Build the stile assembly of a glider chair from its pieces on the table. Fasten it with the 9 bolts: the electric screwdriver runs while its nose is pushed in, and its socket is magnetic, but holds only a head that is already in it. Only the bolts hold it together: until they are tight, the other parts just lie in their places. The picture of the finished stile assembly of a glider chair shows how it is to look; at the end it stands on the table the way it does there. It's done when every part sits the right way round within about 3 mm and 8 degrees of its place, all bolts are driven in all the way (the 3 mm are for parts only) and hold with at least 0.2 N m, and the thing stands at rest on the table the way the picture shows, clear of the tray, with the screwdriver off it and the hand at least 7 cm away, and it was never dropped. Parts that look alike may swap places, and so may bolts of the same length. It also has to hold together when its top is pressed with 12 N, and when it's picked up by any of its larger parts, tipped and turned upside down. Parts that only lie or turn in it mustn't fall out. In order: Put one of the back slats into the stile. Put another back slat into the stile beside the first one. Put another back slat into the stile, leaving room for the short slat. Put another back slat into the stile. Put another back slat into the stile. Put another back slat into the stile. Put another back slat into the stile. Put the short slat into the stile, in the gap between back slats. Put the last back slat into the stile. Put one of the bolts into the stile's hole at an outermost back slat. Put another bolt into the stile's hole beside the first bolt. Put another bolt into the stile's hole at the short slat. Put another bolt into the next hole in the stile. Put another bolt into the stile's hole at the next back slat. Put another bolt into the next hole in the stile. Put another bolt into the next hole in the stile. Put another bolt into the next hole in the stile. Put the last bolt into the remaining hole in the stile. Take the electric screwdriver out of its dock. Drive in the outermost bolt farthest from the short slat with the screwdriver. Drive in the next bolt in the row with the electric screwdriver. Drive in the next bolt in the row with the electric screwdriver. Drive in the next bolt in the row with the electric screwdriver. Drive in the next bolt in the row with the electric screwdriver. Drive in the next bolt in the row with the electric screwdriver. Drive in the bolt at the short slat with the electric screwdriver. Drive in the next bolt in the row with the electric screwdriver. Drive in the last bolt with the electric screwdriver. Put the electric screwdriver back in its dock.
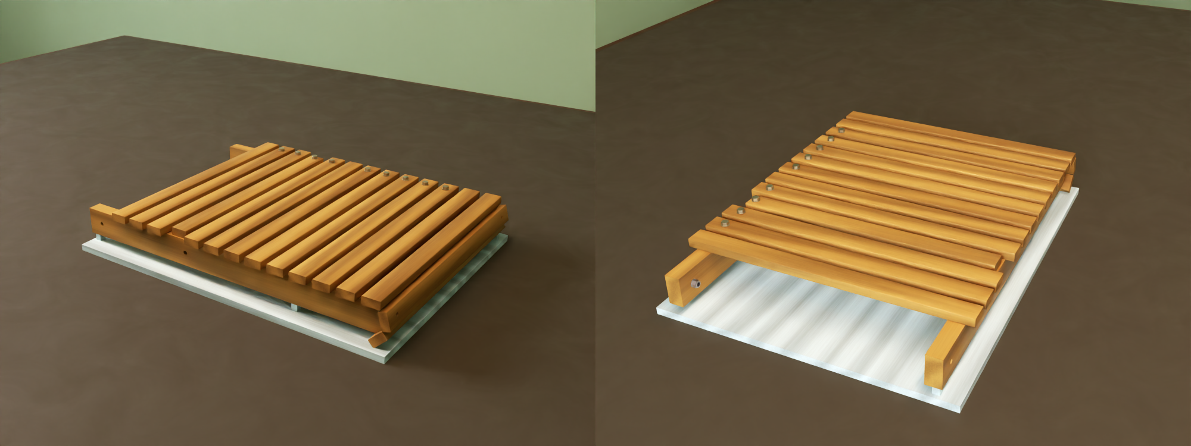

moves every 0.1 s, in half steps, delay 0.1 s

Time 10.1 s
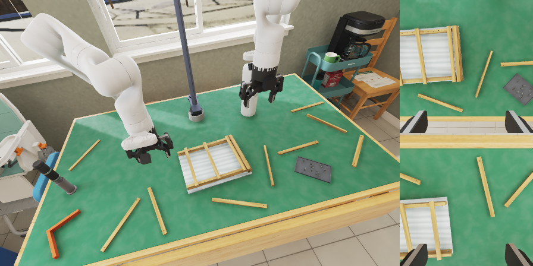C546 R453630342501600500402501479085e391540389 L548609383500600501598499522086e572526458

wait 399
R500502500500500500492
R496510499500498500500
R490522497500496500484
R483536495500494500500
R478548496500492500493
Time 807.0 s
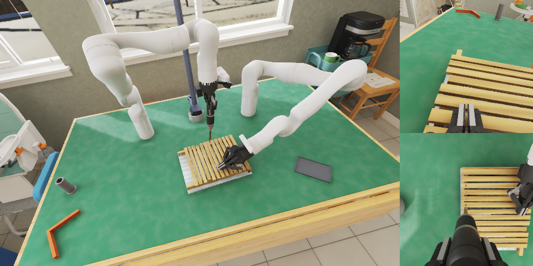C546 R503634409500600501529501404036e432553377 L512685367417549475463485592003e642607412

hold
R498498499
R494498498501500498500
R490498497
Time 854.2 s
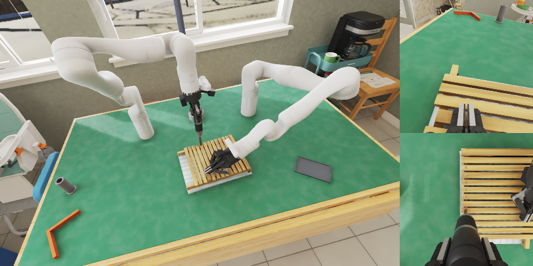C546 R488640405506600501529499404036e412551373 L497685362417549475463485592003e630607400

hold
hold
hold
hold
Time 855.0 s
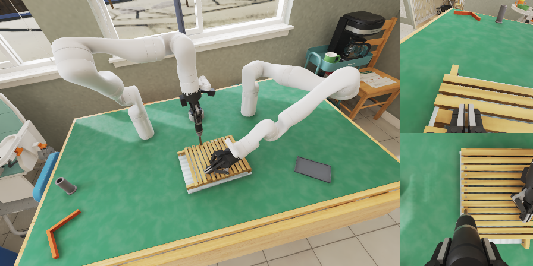C546 R488640405506600501529499404036e412551373 L497685362417549475463485592003e630607400

hold
hold
hold
hold
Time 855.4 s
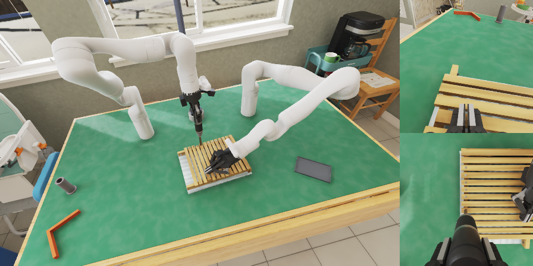C546 R488640405506600501529499404036e412551373 L497685362417549475463485592003e630607400

hold
hold
hold
hold
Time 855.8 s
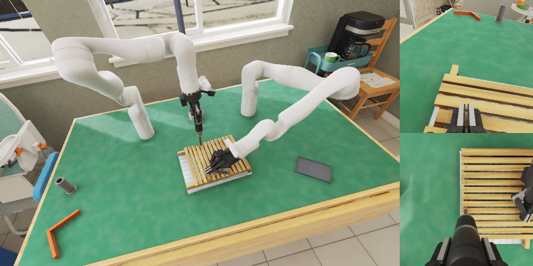C546 R488640405506600501529499404036e412551373 L497685362417549475463485592003e630607400

R498506499
R498500499
R499492498
R499486498
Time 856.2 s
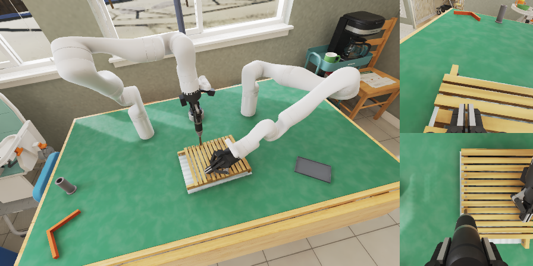C546 R488640405506600501529499404036e412551373 L497685362417549475463485592003e630607400

R497482497e494500498
R494476498
R488482499
R483490495
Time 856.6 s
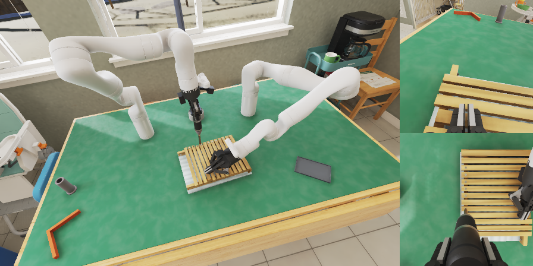C546 R487637405506600501529499404036e410551373 L497685362417549475463485592003e630607400

R481496495
R485498496
R488502497
R492504498
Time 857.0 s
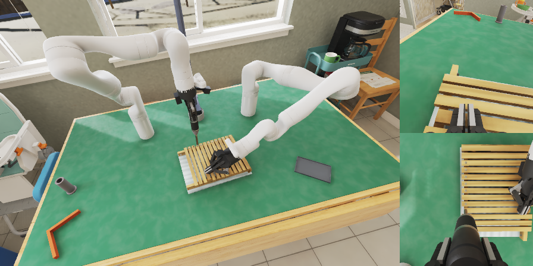C546 R483636404506600501529499404036e406551373 L497685362417549475463485592003e630607400

R496508499
R499508498
R500506500
R500506500
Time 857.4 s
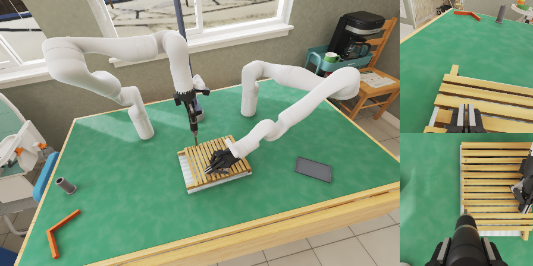C546 R483638403506600501529500404036e406551373 L497685362417549475463485592003e630607400

R498504499
R500506500
R500508500
hold
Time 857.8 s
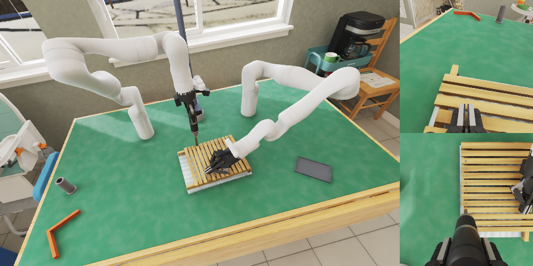C546 R483639403506600501528499404036e406551373 L497685362417549475463485592003e630607400

R498506499
R498508499
hold
R500508500
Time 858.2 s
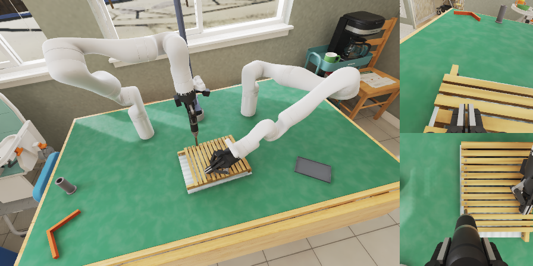C546 R483639403506600501529499404036e406551373 L497685362417549475463485592003e630607400

R498508499 L500502500
R498508499 L500496500
L494492498
L485488494
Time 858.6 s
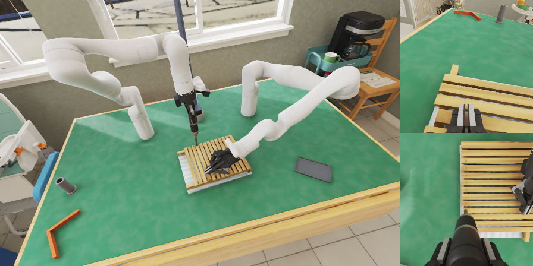C546 R483639403506600501529499404036e406551372 L497684362417549475463485592003e629606400

L477492493
R498508499 L475496493
L483500495
L493504496
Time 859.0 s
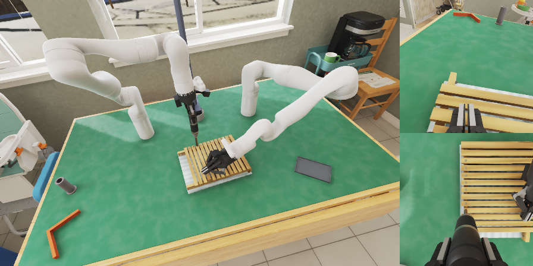C546 R483640403506600501529499404036e406551372 L492683361417549475463485592003e625605397

L499508498
L500510500
R499508502 L500510500
L500508500
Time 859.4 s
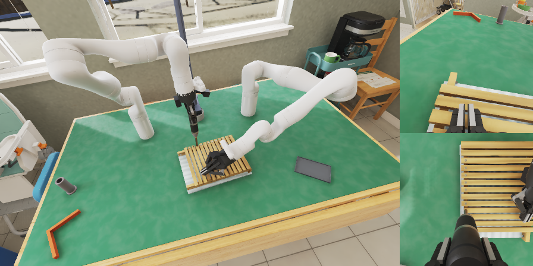C546 R483640403506600501529500404036e406551372 L492684361417549475463485592003e625606396

hold
hold
hold
R498506499
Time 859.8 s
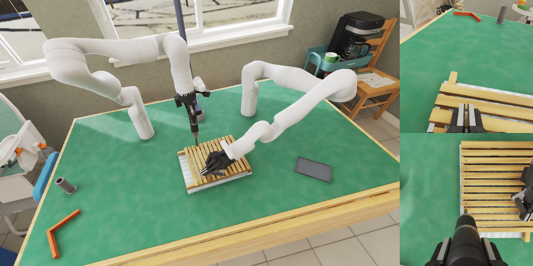C546 R483640404506600501528499404036e406551373 L492685361417549475463485592003e625607396

hold
R498508499
hold
hold
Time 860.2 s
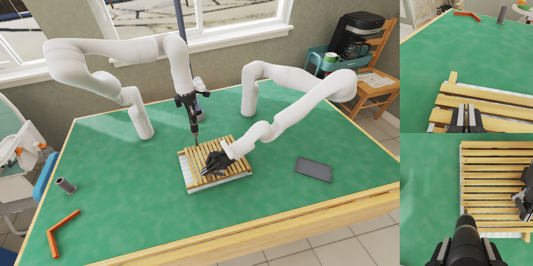C546 R483640403506600501528499404036e406551372 L492685361417549475463485592003e625607396

hold
hold
R500508500
hold
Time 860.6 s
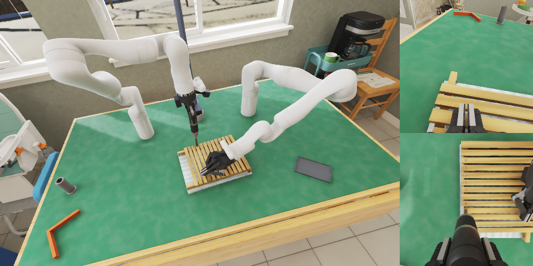C546 R483640403506600501528499404036e406551372 L492685361417549475463485592003e625607396

hold
R498506501
hold
hold
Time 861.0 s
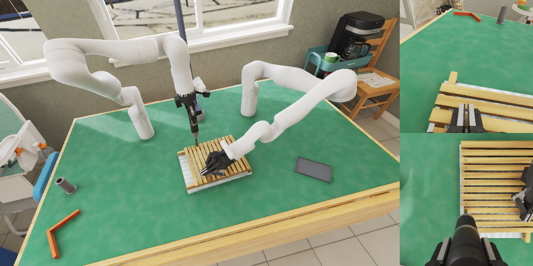C546 R483640403506600501528499404036e406552372 L492685361417549475463485592003e625607396

R500508500
hold
hold
hold
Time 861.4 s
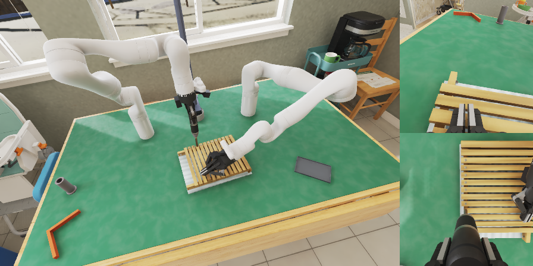C546 R483640403506600501528499404036e407552372 L492685361417549475463485592003e625607396

R498508499
hold
hold
R499508502
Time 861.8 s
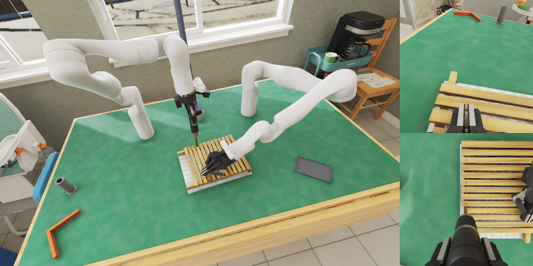C546 R483640403506600501529500404036e406552372 L492685361417549475463485592003e625607396

hold
hold
hold
hold
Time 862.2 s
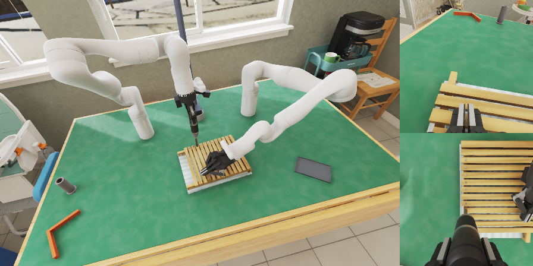C546 R483640404506600501528499404036e407551372 L492685361417549475463485592003e625607396

hold
hold
hold
hold
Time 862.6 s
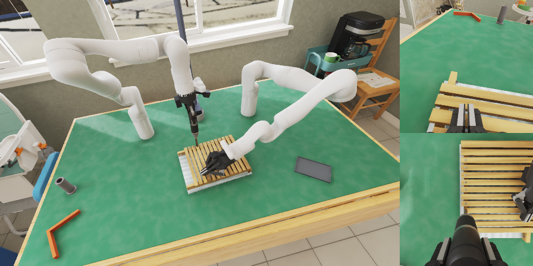C546 R483640404506600501528499404036e407551372 L492685361417549475463485592003e625607396

hold
hold
hold
hold
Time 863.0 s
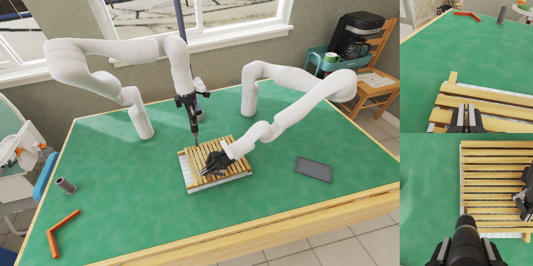C546 R483640404506600501528499404036e407551372 L492685361417549475463485592003e625607396

hold
hold
hold
hold
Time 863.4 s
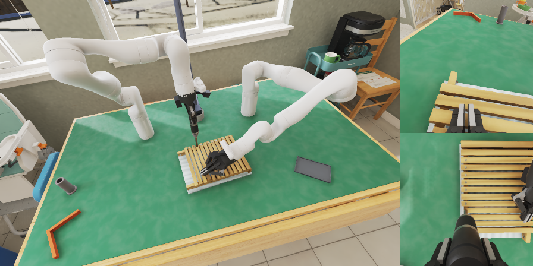C546 R483640404506600501528499404036e407551372 L492685361417549475463485592003e625607396

hold
hold
hold
hold
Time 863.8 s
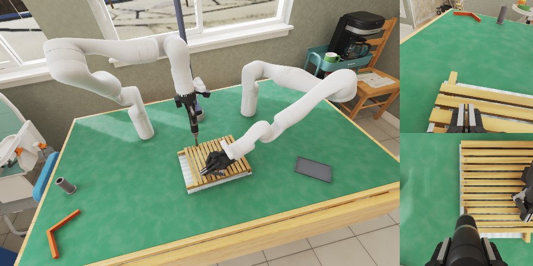C546 R483640404506600501528499404036e407551372 L492685361417549475463485592003e625607396

hold
hold
hold
hold
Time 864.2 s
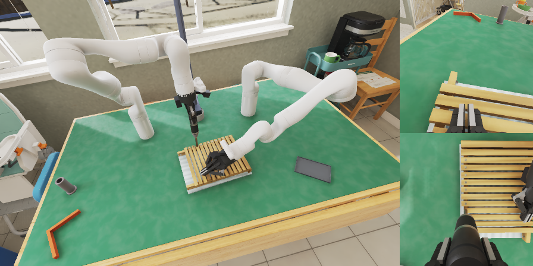C546 R483640404506600501528499404036e407551372 L492685361417549475463485592003e625607396

hold
hold
hold
hold
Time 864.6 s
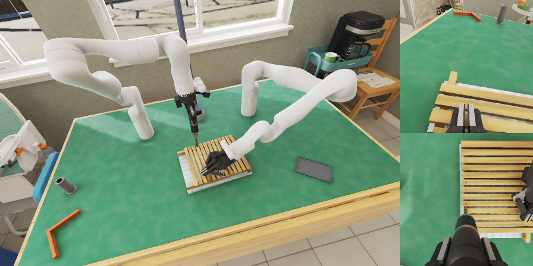C546 R483640404506600501528499404036e407551372 L492685361417549475463485592003e625607396

hold
hold
hold
hold
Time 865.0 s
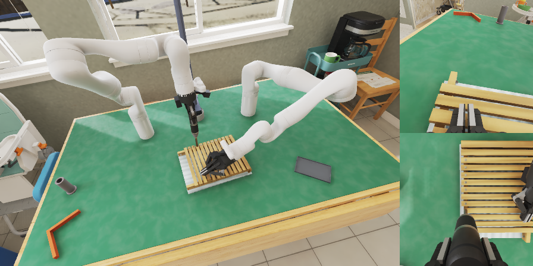C546 R483640404506600501528499404036e407551372 L492685361417549475463485592003e625607396

hold
hold
hold
hold
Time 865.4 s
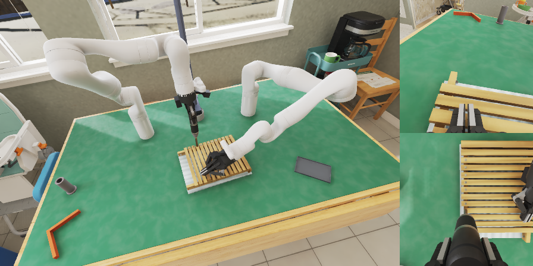C546 R483640404506600501528499404036e407551372 L492685361417549475463485592003e625607396

hold
hold
hold
hold
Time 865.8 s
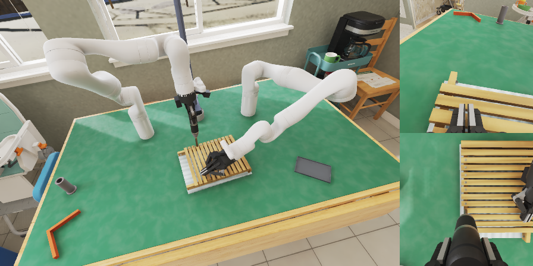C546 R483640404506600501528499404036e407551372 L492685361417549475463485592003e625607396

hold
hold
hold
hold
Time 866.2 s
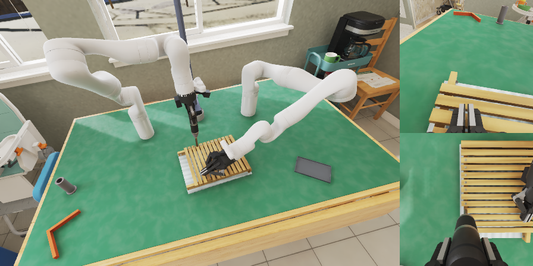C546 R483640404506600501528499404036e407551372 L492685361417549475463485592003e625607396

hold
hold
hold
hold
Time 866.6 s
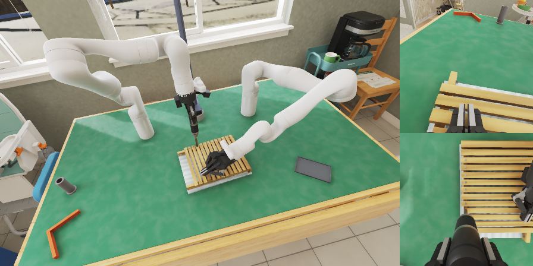C546 R483640404506600501528499404036e407551372 L492685361417549475463485592003e625607396

hold
hold
hold
hold
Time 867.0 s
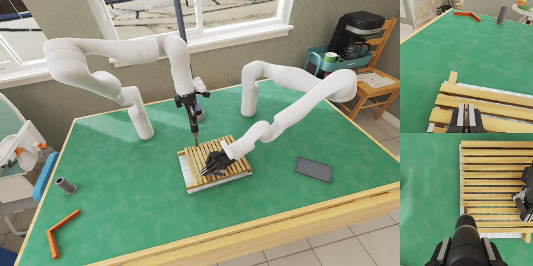C546 R483640404506600501528499404036e407551372 L492685361417549475463485592003e625607396

hold
L499504502
hold
L501504502
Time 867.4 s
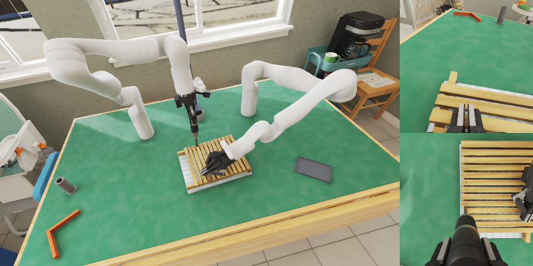C546 R483640404506600501528499404036e407551372 L492685361417549475463485592003e625607396

hold
hold
L504506501
hold
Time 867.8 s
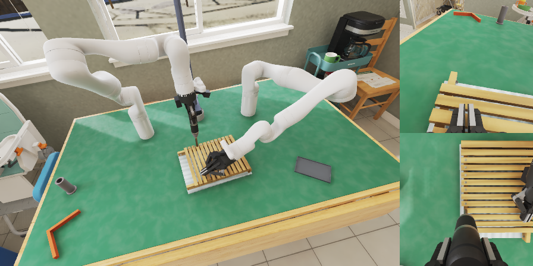C546 R483640404506600501528499404036e407551372 L492685361417549475463485592003e625607396

L505506504
hold
L505506504
hold
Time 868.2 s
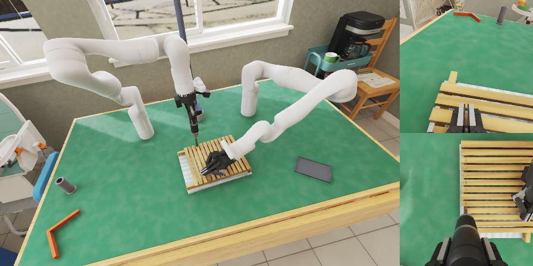C546 R483640404506600501528499404036e407551372 L492685361417549474463485592003e625607396

hold
hold
hold
L504506501
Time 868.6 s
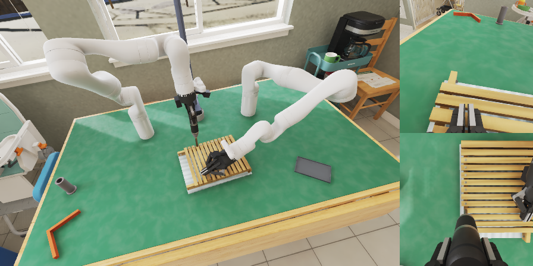C546 R483640404506600501528499404036e407551372 L492685361417549475463485592003e626607396

hold
hold
hold
hold
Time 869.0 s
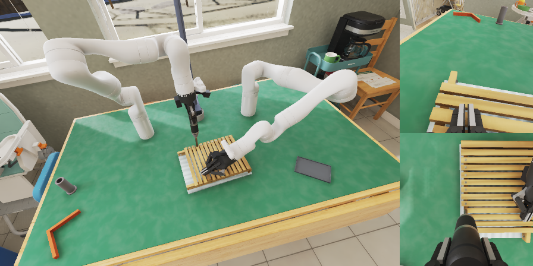C546 R483640404506600501528499404036e407551372 L492685361416549475463485592003e626607396

L504506501501500498500
hold
hold
hold
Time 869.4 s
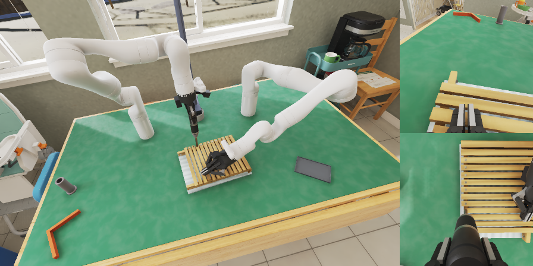C546 R483640404506600501528499404036e407551372 L492685361417549475463485592003e626607396

hold
hold
hold
hold
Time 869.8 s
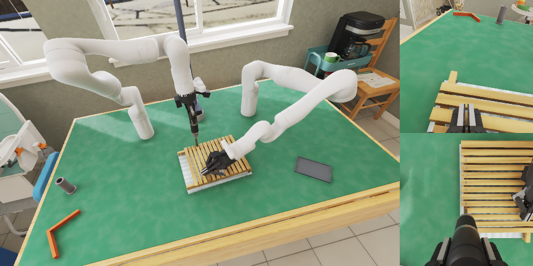C546 R483640404506600501528499404036e407551372 L492685361417549475463485592003e626607396

hold
R498506499
R500502500
R499492502
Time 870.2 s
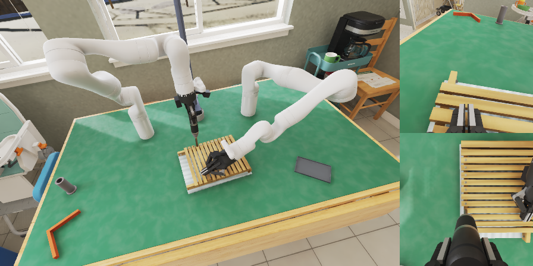C546 R483640403506600501528499404036e406551372 L492685361417549475463485592003e626607396

R498484501
R496482501
R496476499
R490482497
